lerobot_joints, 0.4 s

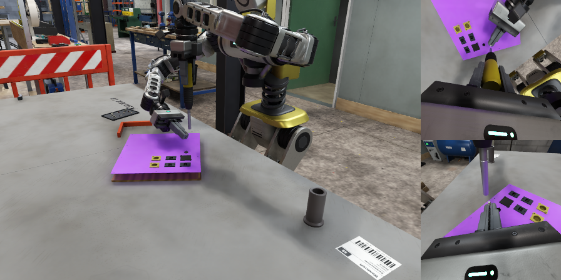R joints 54 40 -83 100 -50 39 -94, 363 30 78, -17 92 -36, 94 25 21, 2. L joints 102 25 -80 110 -74 101 28, 351 48 269, 0 0 -100, -87 -50 0, 30. Torso joints 365. Base. Camera 836 921 485, -50 -77 -39, -84 55 0
{"right_j1.pos": 54.2, "right_j2.pos": 40.0, "right_j3.pos": -83.0, "right_j4.pos": 99.9, "right_j5.pos": -50.2, "right_j6.pos": 38.6, "right_j7.pos": -94.0, "right_grip.pos": 2, "left_j1.pos": 101.9, "left_j2.pos": 24.6, "left_j3.pos": -79.6, "left_j4.pos": 110.0, "left_j5.pos": -74.2, "left_j6.pos": 100.7, "left_j7.pos": 27.9, "left_grip.pos": 27, "t1.pos": 364.8, "forward.pos": 0.0, "left.pos": 0.0, "turn_left.pos": 0.0}

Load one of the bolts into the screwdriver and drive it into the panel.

{"right_j1.pos": 54.2, "right_j2.pos": 40.0, "right_j3.pos": -83.0, "right_j4.pos": 100.0, "right_j5.pos": -50.2, "right_j6.pos": 38.6, "right_j7.pos": -94.0, "right_grip.pos": 0, "left_j1.pos": 101.0, "left_j2.pos": 23.1, "left_j3.pos": -80.6, "left_j4.pos": 108.3, "left_j5.pos": -75.8, "left_j6.pos": 99.9, "left_j7.pos": 27.3, "left_grip.pos": 19, "t1.pos": 364.9, "forward.pos": -0.2, "left.pos": 0.0, "turn_left.pos": 0.0}
